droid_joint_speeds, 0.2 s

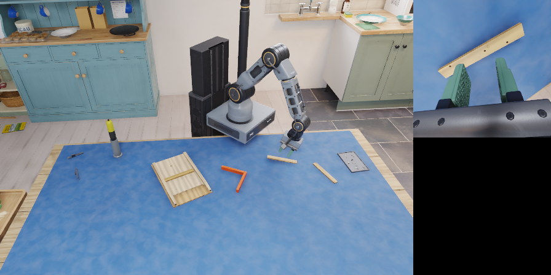R joints 4 31 122 -11 41 83, 393 -47 66, -23 -11 -97, -95 -20 25, 38. Torso joints 475. Base. Camera 910 -1187 1085, -54 58 -61, 74 67 -3

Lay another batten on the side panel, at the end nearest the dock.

[0.03, 0.00, 0.09, 0.05, -0.31, 1.23, 0.60, 0.000, 0.000, 0.000, 0.00]
